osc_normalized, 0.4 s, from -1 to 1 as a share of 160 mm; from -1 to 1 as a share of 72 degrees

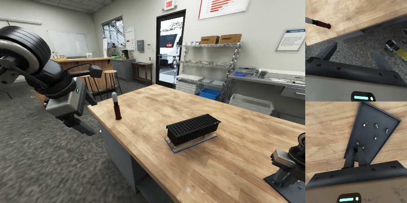R 461 -418 19, -3 2 -100, -44 -90 0, 12. L 347 281 289, 42 0 -91, -78 -51 -36, 108. Base. Camera 129 22 480, 87 22 -45, 24 -97 0

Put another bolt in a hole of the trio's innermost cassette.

[0.004, -0.005, -0.020, 0.000, 0.000, 0.000, 1.00, 0.000, 0.000, 0.000, 0.000, 0.000, 0.000, -0.96, 0.000, 0.000, 0.000]
